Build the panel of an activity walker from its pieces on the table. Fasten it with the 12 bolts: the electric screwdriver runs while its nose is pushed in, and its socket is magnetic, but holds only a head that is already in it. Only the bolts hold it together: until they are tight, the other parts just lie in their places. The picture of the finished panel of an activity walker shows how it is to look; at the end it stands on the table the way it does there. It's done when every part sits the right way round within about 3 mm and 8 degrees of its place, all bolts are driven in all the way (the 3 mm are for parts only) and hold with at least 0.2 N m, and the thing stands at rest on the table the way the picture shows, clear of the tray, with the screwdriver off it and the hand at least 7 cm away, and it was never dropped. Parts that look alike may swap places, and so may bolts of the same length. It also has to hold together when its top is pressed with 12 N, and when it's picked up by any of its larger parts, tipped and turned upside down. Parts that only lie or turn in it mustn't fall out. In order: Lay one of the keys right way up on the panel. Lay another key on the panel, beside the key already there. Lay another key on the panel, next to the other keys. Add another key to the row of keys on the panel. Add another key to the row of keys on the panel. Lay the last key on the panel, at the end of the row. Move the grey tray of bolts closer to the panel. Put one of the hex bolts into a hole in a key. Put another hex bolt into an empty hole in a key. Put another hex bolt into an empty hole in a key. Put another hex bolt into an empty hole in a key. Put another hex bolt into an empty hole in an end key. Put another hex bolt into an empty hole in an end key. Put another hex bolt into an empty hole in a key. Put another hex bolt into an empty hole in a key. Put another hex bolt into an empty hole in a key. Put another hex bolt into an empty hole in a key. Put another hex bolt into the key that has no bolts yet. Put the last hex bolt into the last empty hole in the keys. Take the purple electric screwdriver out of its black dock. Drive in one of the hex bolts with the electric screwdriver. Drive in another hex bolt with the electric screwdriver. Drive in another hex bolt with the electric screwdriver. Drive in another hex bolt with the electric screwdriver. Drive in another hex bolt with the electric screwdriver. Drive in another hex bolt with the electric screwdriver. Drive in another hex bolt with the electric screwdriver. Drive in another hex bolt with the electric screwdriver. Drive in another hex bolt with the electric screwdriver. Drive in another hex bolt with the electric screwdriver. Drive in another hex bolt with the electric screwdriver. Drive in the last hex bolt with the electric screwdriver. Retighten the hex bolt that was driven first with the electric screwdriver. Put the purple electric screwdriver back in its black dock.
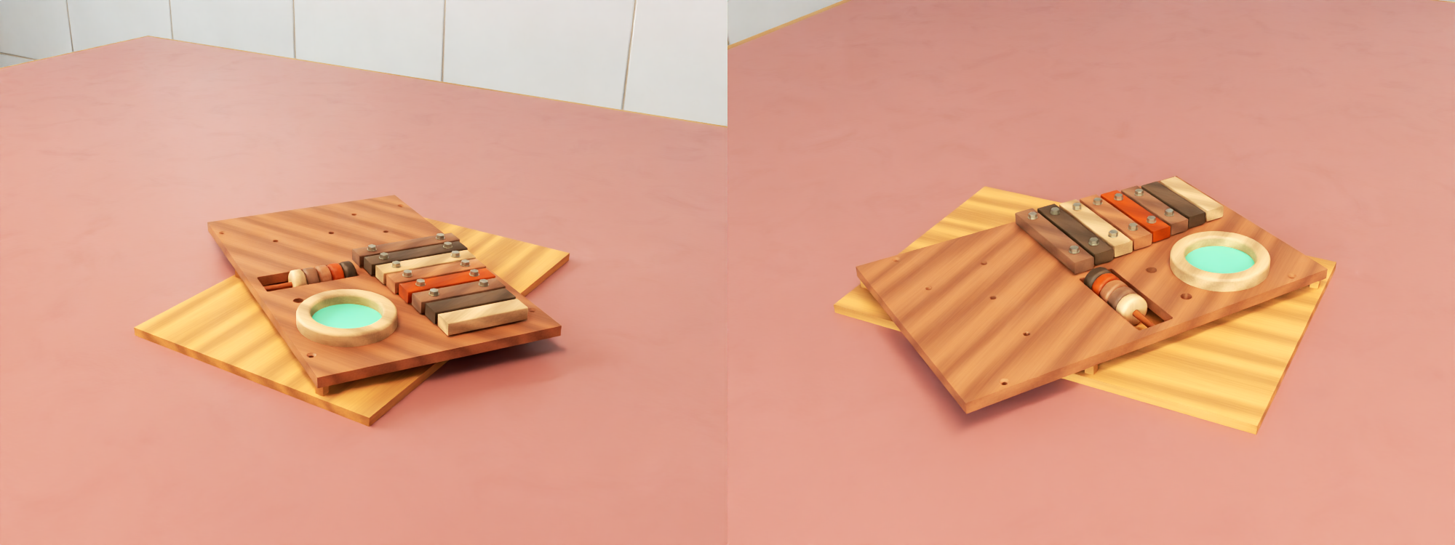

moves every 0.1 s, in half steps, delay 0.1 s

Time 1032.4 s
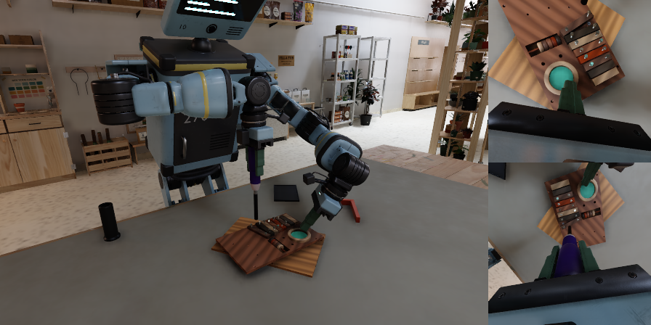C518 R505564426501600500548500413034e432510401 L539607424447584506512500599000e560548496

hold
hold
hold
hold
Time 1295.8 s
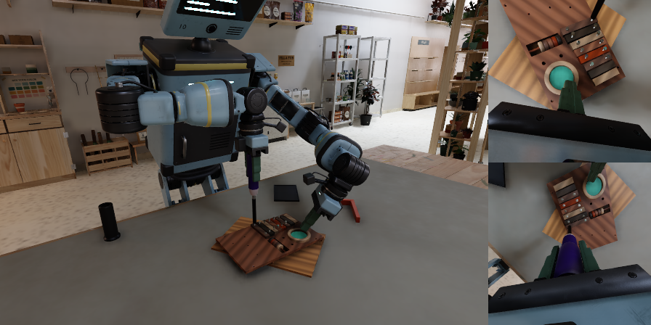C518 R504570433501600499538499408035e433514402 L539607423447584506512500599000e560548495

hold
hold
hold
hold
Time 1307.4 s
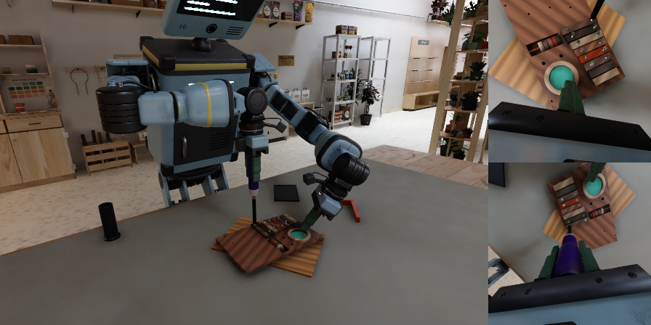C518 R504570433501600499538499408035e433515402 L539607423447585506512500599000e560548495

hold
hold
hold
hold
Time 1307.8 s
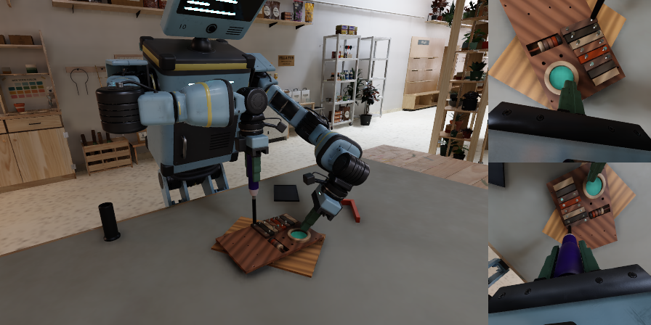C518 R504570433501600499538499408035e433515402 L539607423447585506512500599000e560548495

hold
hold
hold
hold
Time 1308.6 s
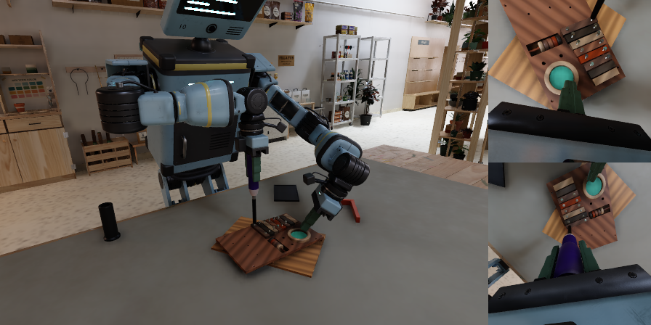C518 R504570433501600499538499408035e433515402 L539607423447585506512500599000e560548495

hold
hold
hold
hold
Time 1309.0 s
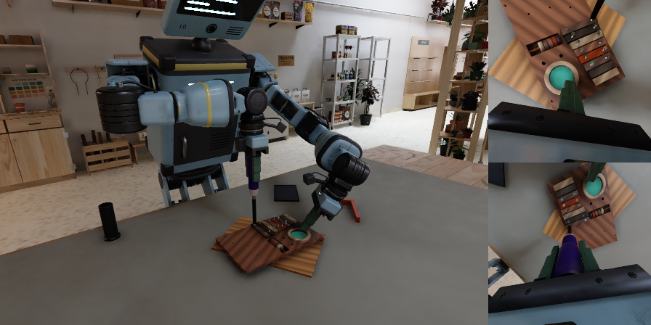C518 R504570433501600499538499408035e433515402 L539607423447585506512500599000e560548495

hold
hold
hold
hold
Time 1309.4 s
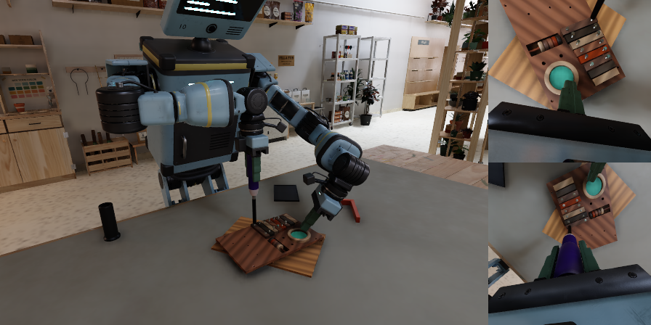C518 R504570433501600499538499408035e433515402 L539607423447585506512500599000e560548495

hold
hold
hold
hold
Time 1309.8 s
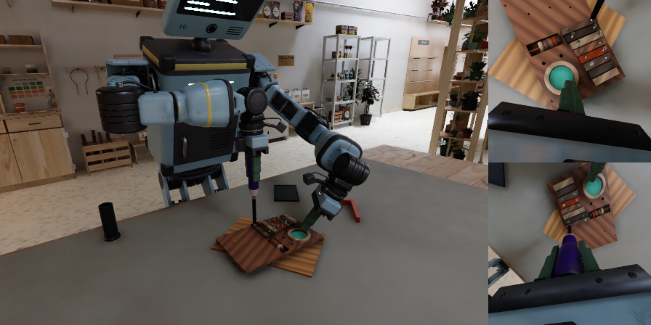C518 R504570433501600499538499408035e433515402 L539607423447585506512500599000e560548495

hold
R502500499
R502498499
R500498497
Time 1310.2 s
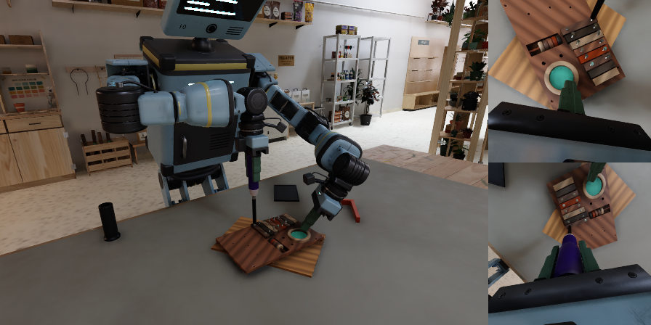C518 R504570433501600499538499408035e433515402 L539607423447584506512500599000e560548495

hold
hold
R500500500
R502502499
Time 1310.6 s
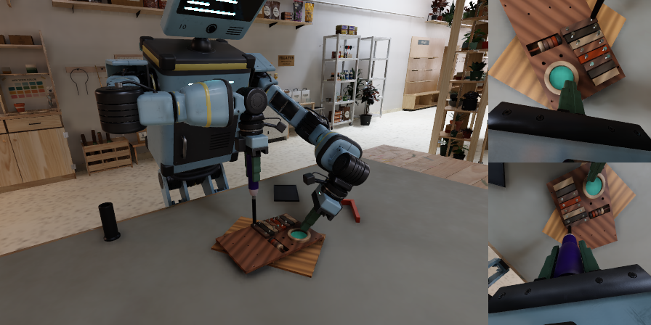C518 R504570433501600500538499408035e433515402 L539607423447585506512500599000e560548495

R500502497
hold
hold
hold
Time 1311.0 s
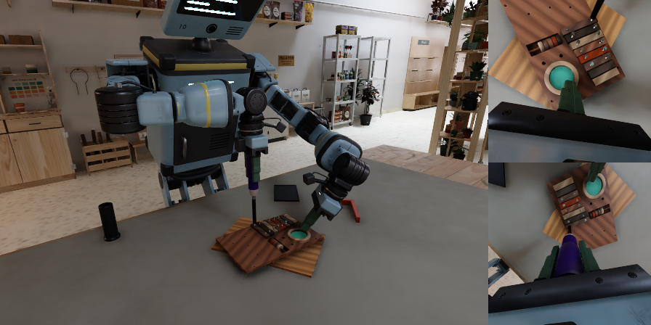C518 R504570432501600500538499408035e432515402 L539607423447584506512500599000e560548495

hold
hold
hold
hold
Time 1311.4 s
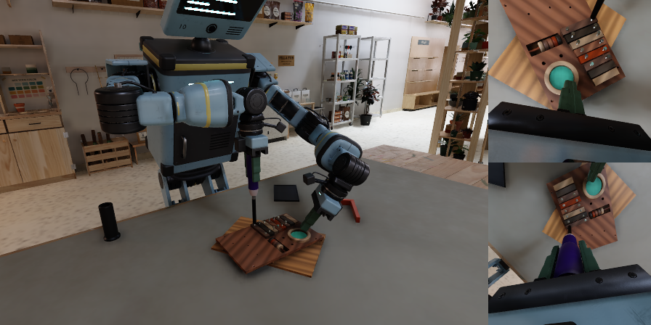C518 R504570432501600500538499408035e432515402 L539607423447584506512500599000e560548495

hold
hold
hold
hold
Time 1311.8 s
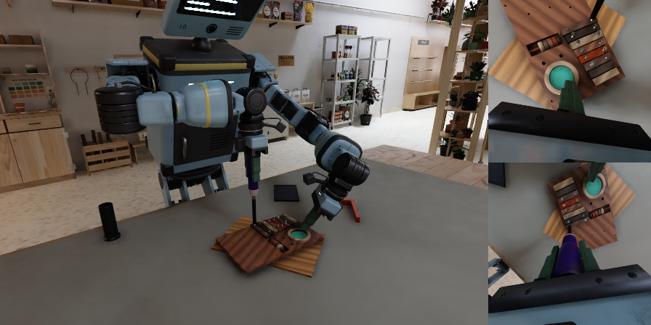C518 R504570432501600500538499408035e432515402 L539607423447584506512500599000e560548495

hold
hold
hold
hold
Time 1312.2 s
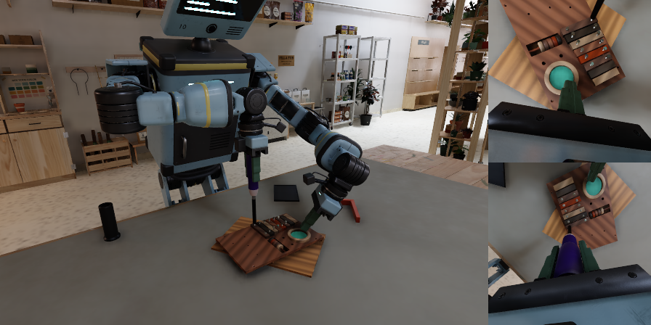C518 R504570432501600500538499408035e432515402 L539607423447584506512500599000e560548495

hold
hold
hold
hold
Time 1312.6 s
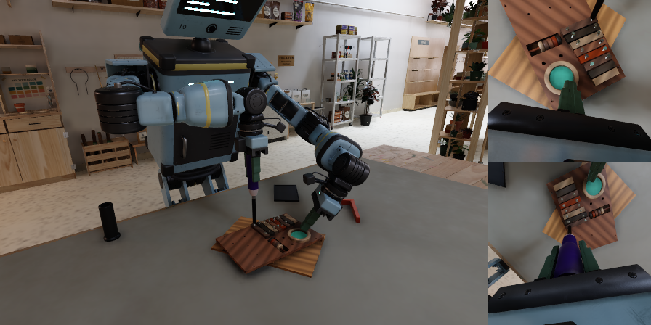C518 R504570432501600500538499408035e432515402 L539607423447584506512500599000e560548495

hold
hold
hold
hold
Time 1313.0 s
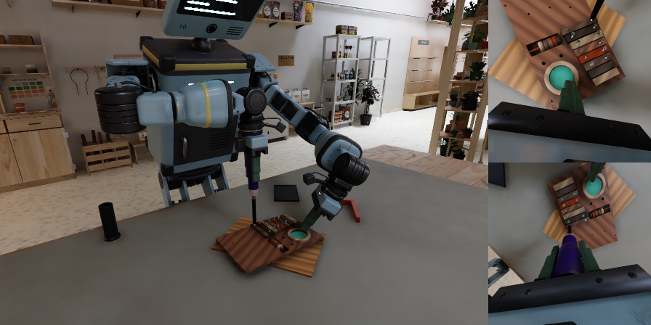C518 R504570432501600500538499408035e432515402 L539607423447584506512500599000e560548495

hold
hold
hold
hold
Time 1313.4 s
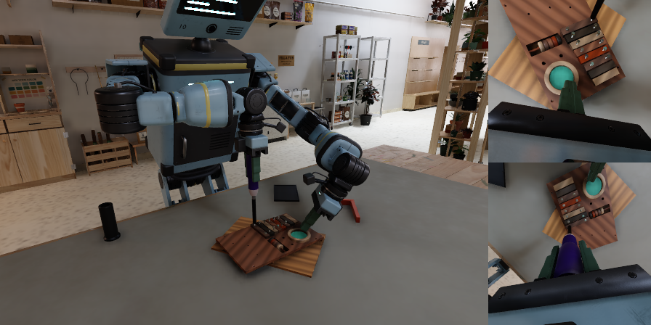C518 R504570432501600500538499408035e432515402 L539607423447584506512500599000e560548495

hold
hold
hold
hold
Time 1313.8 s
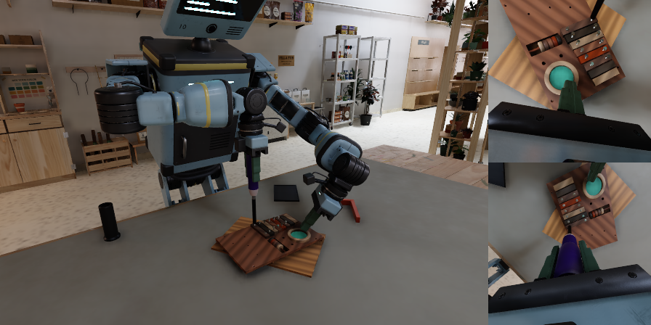C518 R504570432501600500538499408035e432515402 L539607423447584506512500599000e560548495

hold
hold
hold
hold
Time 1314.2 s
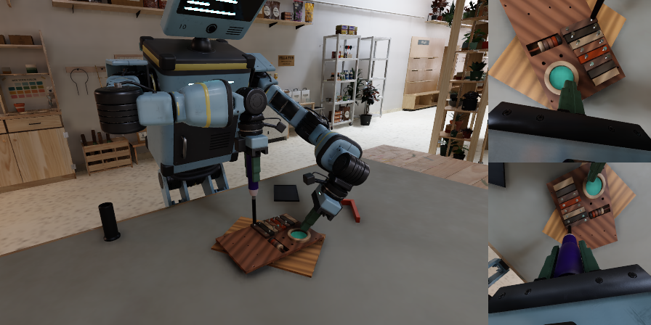C518 R504570432501600500538499408035e432515402 L539607423447584506512500599000e560548495

hold
hold
hold
hold
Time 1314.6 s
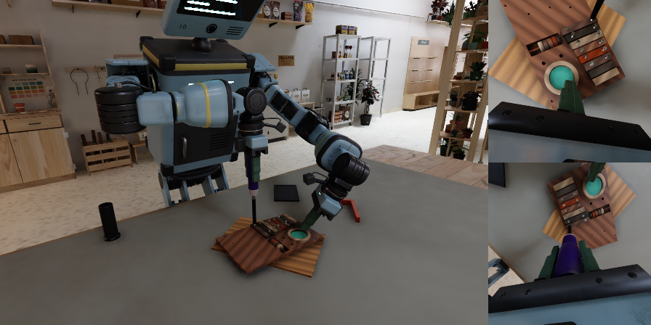C518 R504570432501600500538499408035e432515402 L539607423447584506512500599000e560548495

hold
hold
hold
hold
